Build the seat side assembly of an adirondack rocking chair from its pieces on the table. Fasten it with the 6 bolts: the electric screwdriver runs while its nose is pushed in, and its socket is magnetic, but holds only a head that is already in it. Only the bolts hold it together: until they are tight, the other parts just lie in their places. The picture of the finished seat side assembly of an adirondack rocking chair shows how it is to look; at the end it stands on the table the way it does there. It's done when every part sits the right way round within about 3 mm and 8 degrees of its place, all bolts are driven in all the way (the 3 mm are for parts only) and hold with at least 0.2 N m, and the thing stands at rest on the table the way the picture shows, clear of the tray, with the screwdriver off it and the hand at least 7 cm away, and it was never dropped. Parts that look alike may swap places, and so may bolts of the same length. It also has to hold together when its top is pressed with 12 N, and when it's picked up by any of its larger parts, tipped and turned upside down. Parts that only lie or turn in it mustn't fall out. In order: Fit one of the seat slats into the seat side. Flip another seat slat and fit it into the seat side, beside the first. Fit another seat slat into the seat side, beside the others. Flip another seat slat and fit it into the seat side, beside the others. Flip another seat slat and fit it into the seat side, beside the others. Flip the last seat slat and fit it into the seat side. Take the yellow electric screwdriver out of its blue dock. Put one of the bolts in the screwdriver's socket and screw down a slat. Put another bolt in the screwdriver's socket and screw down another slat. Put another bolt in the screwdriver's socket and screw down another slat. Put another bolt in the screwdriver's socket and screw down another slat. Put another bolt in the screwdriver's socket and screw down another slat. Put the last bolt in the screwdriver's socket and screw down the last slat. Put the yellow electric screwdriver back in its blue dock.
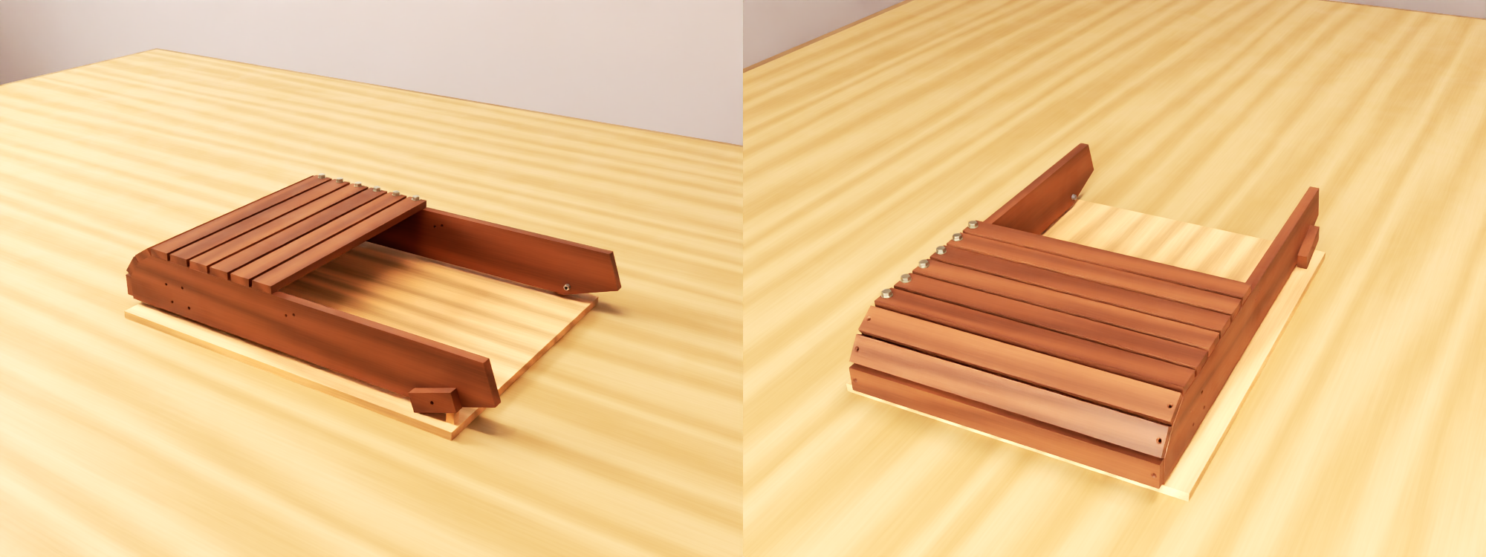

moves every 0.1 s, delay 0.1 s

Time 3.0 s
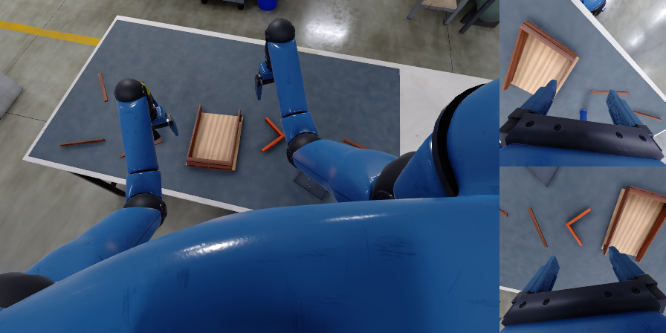C568 R521666388500600499404500473094e537633314 L422681354500600500404500473094e436638277

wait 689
B500500498
B500500489
B501500475
R501500500 B501500462
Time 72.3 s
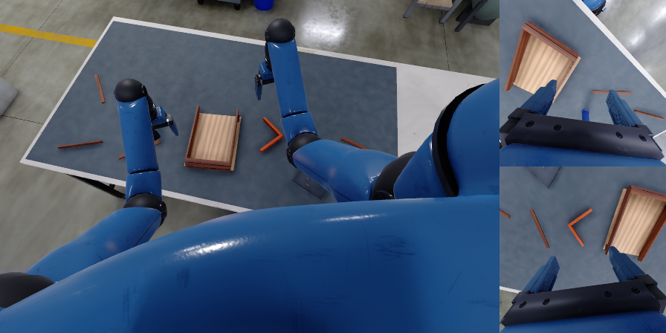C568 R523666388501600500403500474094e538633314 L423682355500600500404500474094e437638277

B501499450
B501499440
B502499433
B502500431
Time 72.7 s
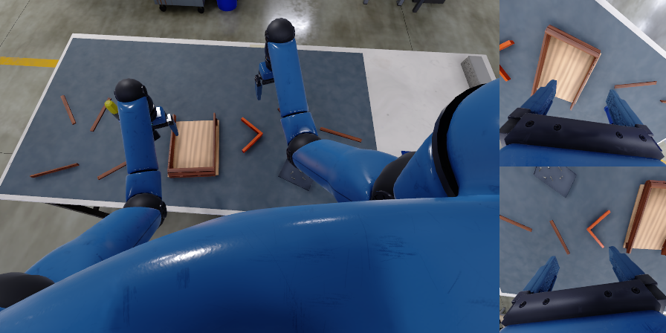C569 R523669380500600499404500474094e536636307 L423684347500600500404500473094e436641268

L500499499 B502500429
B501500431
B501499437
B501499446
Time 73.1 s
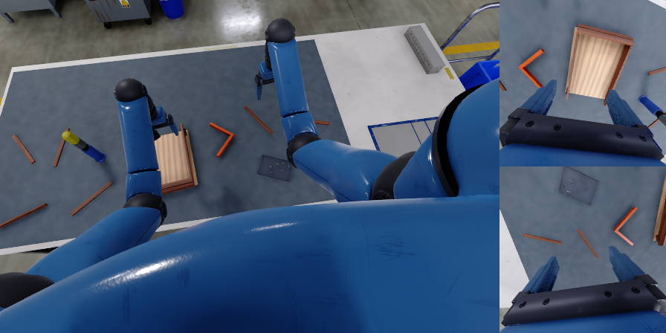C569 R526669384500600499403500476094e538636310 L425684353500600500403500475094e436641273

B501500456
B501500469
B501500484
hold
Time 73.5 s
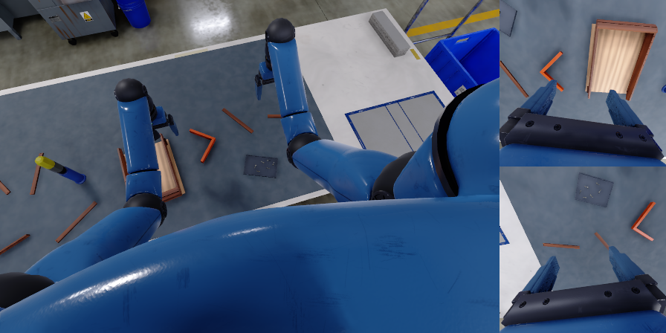C568 R521667385500600499404500473094e536634311 L421682351499600500404500473094e435639274

hold
hold
hold
hold
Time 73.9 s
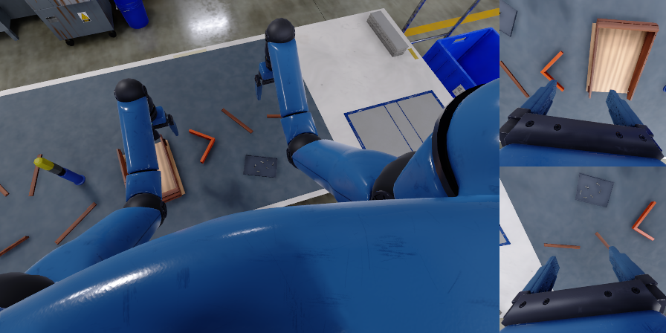C568 R520667386500600499404500472094e537634312 L421682351500600500404500472094e436639274

hold
hold
hold
hold
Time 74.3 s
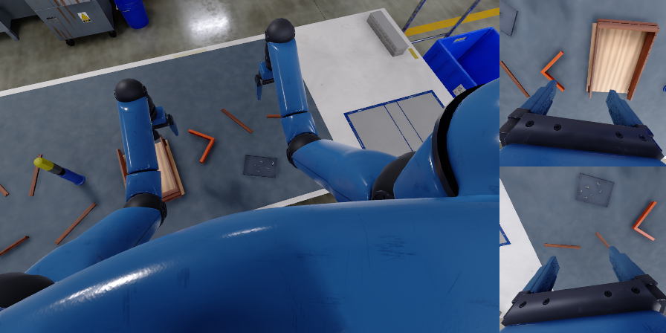C568 R520667386500600499404500472094e536634312 L421682351500600500404500472094e436639274

hold
hold
hold
hold
hold
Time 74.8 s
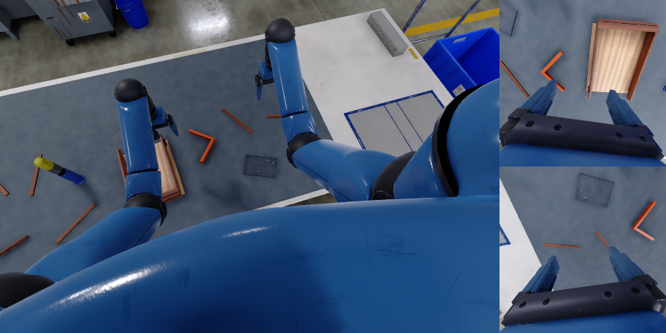C568 R520667386500600499404500472094e537634312 L421682351500600500404500472094e436639274

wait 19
R500500500500500500460
R500499501501503500460 L497499497501499500500
R500498503502508501460 L494497493501498500500
R500498505505515502500 L488495486503496501500
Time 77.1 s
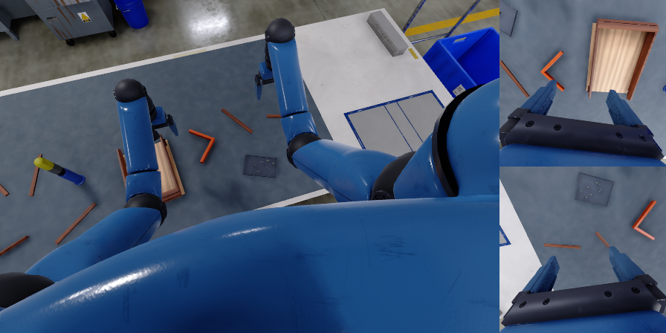C568 R520667386500600500403500474094e537634312 L420682350500600501404500471094e436639273

R500497507507523503460 L481494479504493502500
R500495509508529505472 L475492474505491502500
R499494511509533506500 L472491471506491502500
R499495511509534507500 L471491470506490502500
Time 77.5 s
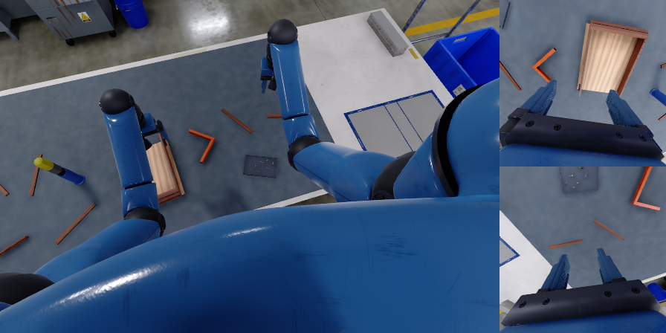C568 R520666389497599510400496507046e537635310 L412679342497600507407500462094e435643264

R500495512510534509500 L471491470506490503500
R500495513509534511500 L471490470506490503500
R501495512508534512500 L471490470505490503500
R501494512509533513500 L471491470505490504500
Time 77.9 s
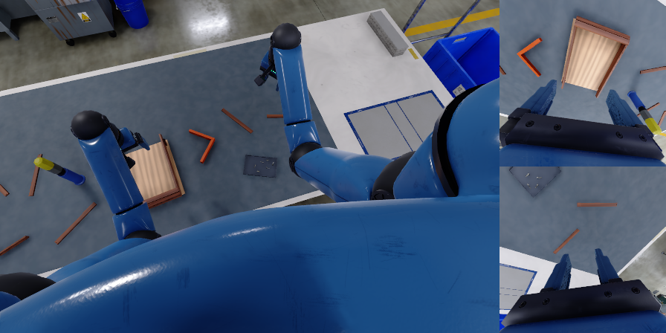C568 R520664395494596526419480555046e539637306 L399675329492598516414501449094e435647252

R500494512509533514500 L471491470505490505500
R500494511507530514500 L471490469505490505500
R500495509506525514500 L470490469504490504500
R500496507505519511500 L469490470504490505500
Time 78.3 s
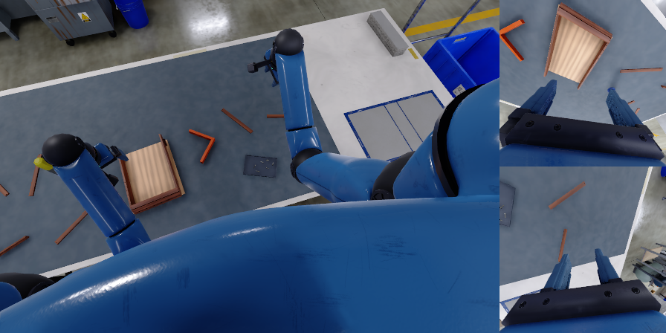C568 R520661400492591542460459582046e539639303 L386670315483596522423501436094e437648243

R500498505503512507500 L470490470504490505500
R500499502502506503500 L470490469504490505500
L470491468504490506500
L470491468504489506500
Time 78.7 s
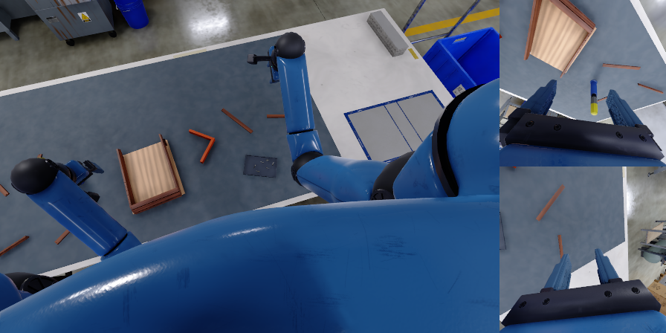C568 R520660402491587548483451585046e540640301 L372666301473593525434501425094e438649237

R500499500 L470490469503490506500
L472491471502491506500
L475492475502491505500
L482493482502493504500
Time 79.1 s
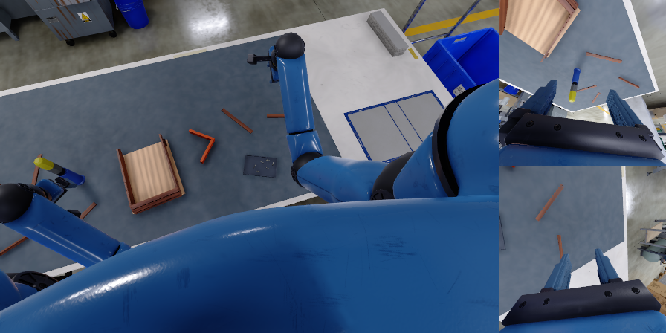C568 R520660402491587549483450585046e540640301 L359662287461589525446500416094e440649234

L489495488501496503500
L495498493
L498499498
hold
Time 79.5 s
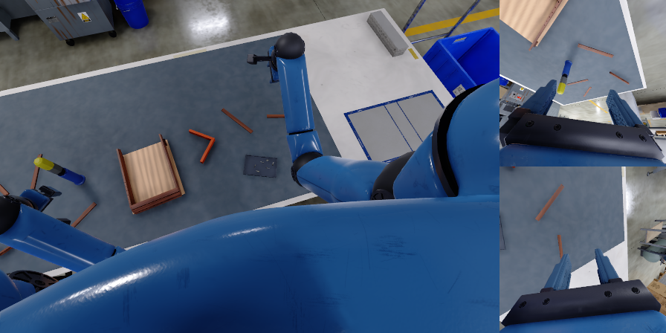C568 R520660402491587549483451585046e540640301 L354660282456587524452500412094e440649234

hold
hold
hold
R500501500 L500501500
R500505500e500505500 L500505500e501505500
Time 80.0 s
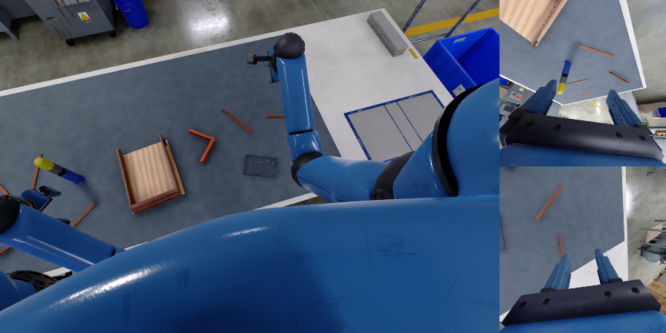C568 R520660402491587549483450585046e540640301 L353660281456586524452500412094e440649234

R500510500e500510500 L500510499e501510500
R500514500e500515500 L500514499e500515500
R500517500e500518501 L500517500e500518500
R500520500e500522501 L500520501e500522500
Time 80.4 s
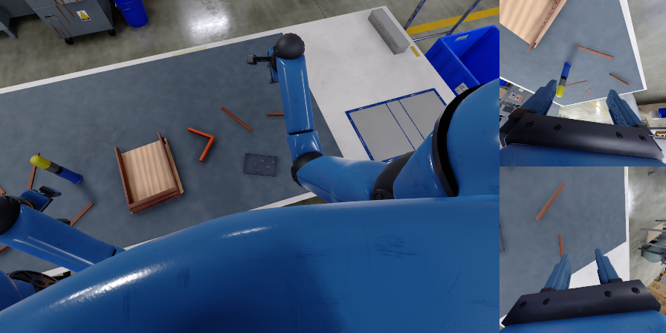C568 R518661402490587549482450585046e539640301 L352661280456586524453500412094e439649233

R500524500e500525501 L500524500e500526500
R500528500e500529501 L500527500e500529500
R500530499e500534501 L501530500e499534500
R500532499e500538502 L501533500e498539501
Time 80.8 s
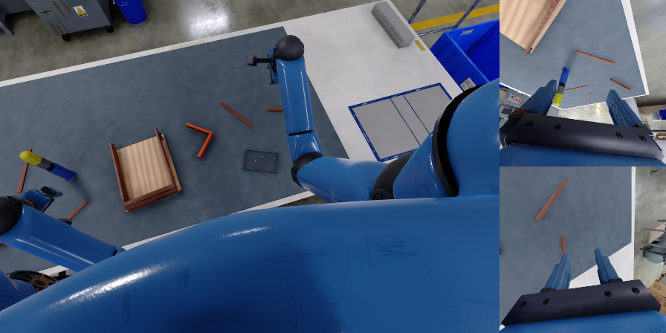C568 R519667403490587548482451585046e540643302 L354666280456587523453500412094e441652234

R500534500e500544504 L500535499e497545502
R500535500e499549506 L500536499e495552503
R500537500e499555507 L501536499e493558504
R500536500e498561509 L501536499e491565505
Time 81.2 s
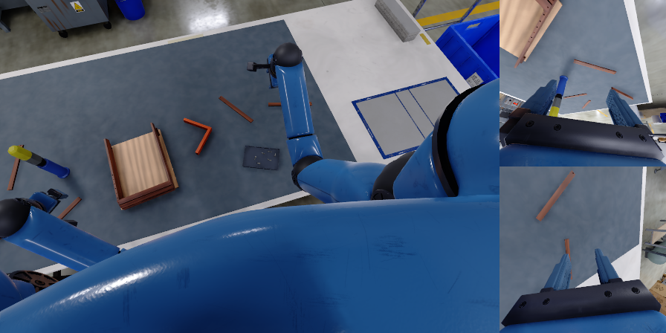C569 R516667403490587548482451585046e538641300 L351667280456587523453500412094e440649233

R500535500e498566511 L501536500e489570506
R500534500e498570513 L501535500e487576507
R500533500e497574514 L502533499e486580508
R500531499e497577515 L502531499e485583508
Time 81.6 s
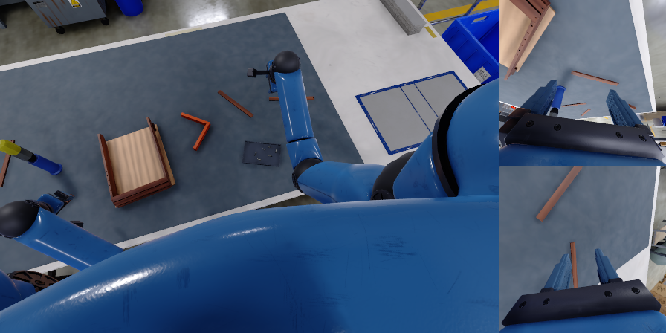C568 R519674403491587549483450585046e540642298 L353673282457587523452500412094e444650232

R500527500e497578517 L502529499e483586509
R500524500e497578518 L501525499e482586510
R500521500e497577519 L501521499e482585510
R500518500e497574519 L502518499e482582510
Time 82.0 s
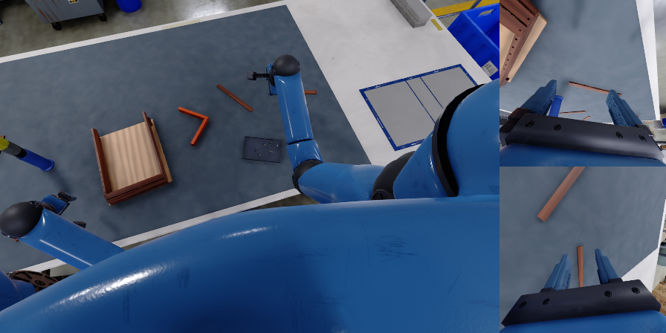C568 R519675404490587549482450585046e540641298 L353675282457588523452500412094e444649232

R500513501e497569519 L502514499e482577510
R500509501e497562518 L501509499e482570510
R500504500e497553517 L501505499e483561509
Re497544515 Le485551508
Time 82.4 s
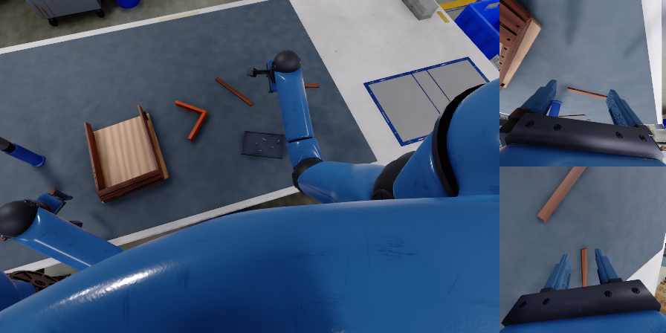C568 R519673403491587549483450585046e539642299 L352673283457587523452500412094e442650233

Re498535514 Le487541507
Re498526511 L501500499e490531506
Re499518508 Le493521504
hold
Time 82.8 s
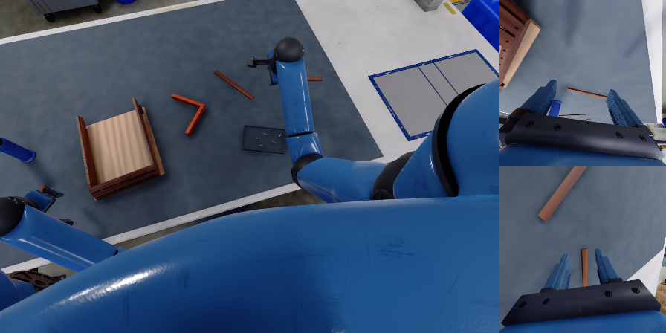C568 R519664403491587549482450585046e540642301 L353664281456587524452500412094e441651234

hold
hold
hold
hold
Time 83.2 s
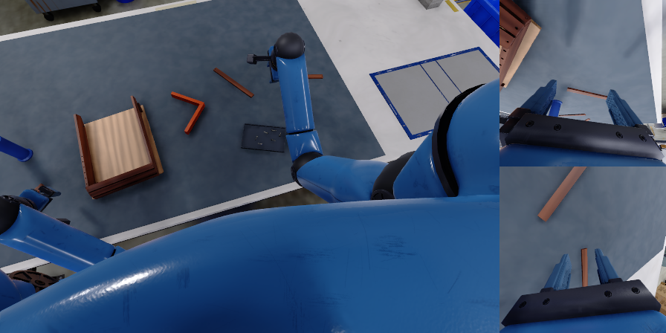C568 R517662404490587549482450585046e539642304 L353662281456586523453500412094e439651235

hold
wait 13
R500500500500500501500
R496501500499503503500
R490503500497506505500
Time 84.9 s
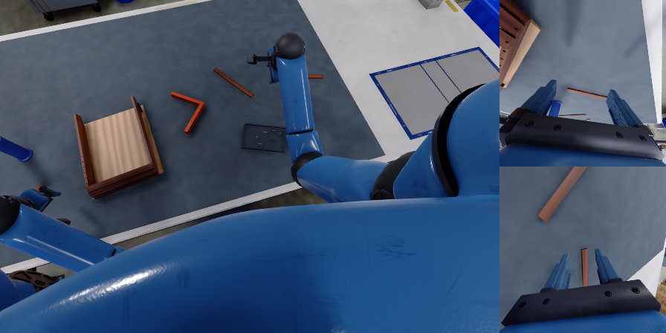C568 R517662404490587548482450585046e539642304 L353662281456586523453500412094e440651235

R480505501495511509500
R472507501493516514500
R465508501490520517500
R461508502488523518500
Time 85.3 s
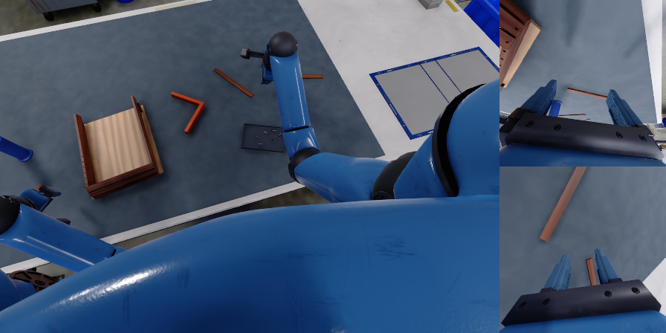C568 R512662405485589544504456590046e539638306 L355660283456587524452500412094e442649236

R459509502487524518500
R460509502487524517500
R464508501487522515500
R469506500488519512500
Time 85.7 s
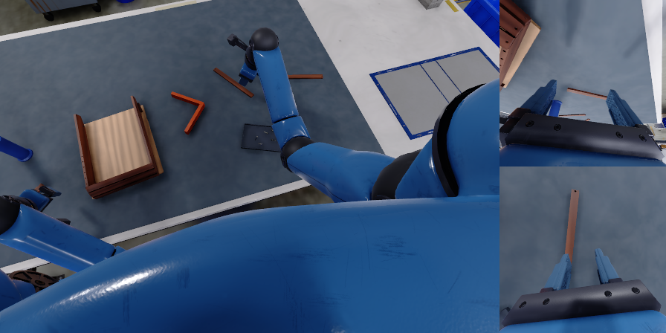C568 R491669405476591533545480587046e531636312 L353662281456586523453500412094e440651235

R478504501491514508500
R487503501495508505500
R494501500498504503500
hold
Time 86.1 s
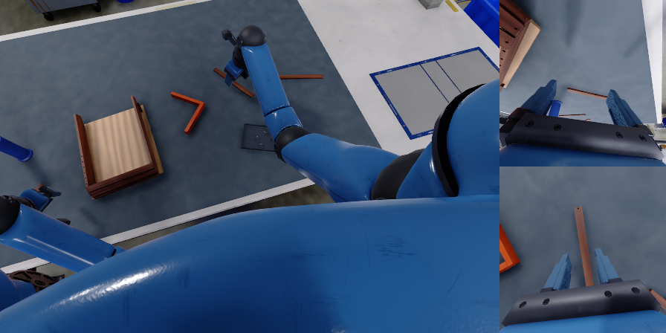C568 R481671406470592526565499576046e527632317 L353662281456587523453500412094e440651235

hold
hold
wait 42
R500500500500500500486
R500503502
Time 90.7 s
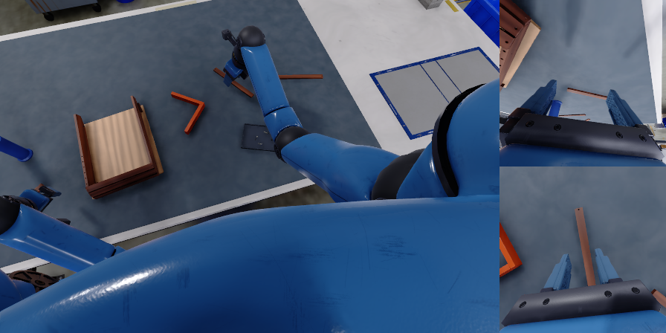C568 R481671406470592526566500575046e527632317 L353662281456587523453500412094e440651235

R501505504
R501508505
R501509505
R500507503
